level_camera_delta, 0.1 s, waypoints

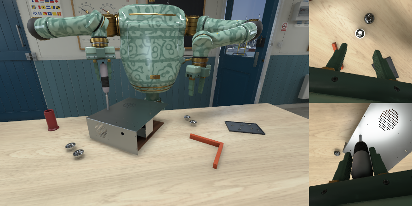R -218 111 622, 3 100 -9, 95 0 31, 36. L 189 189 644, -2 100 4, 81 0 58, 54. Base. Camera 364, 0 35 94, 100 1 0

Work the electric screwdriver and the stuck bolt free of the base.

R497500498499471500500 L500501499500500500500 B500500501
